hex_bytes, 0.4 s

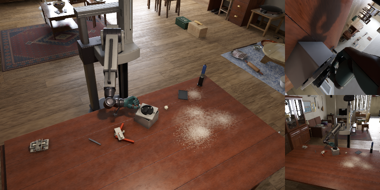R 24 1044 1061, 95 10 -31, 27 28 92, 0, tips 18 41 104, 20 54 103, 6 32 75, -8 29 67, -17 31 60. Base. Camera 1919, 2 66 75, 100 -3 0

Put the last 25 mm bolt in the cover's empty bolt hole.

7EB7F080282A7B2751FFF800800800800800800800800800800800800800800800800800800
